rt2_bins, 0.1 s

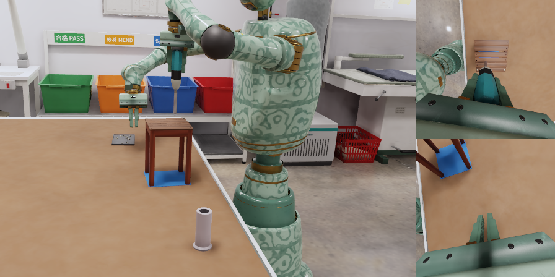R 525 -130 121, 0 46 -89, 100 -2 -1, 8. L 401 140 383, 0 -1 -100, 98 -19 1, 34. Base. Camera 620 1620 588, -21 -94 -28, -98 21 5

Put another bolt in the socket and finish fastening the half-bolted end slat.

0 133 113 118 106 128 126 234 120 140 129 128 128 128 255 128 128 128
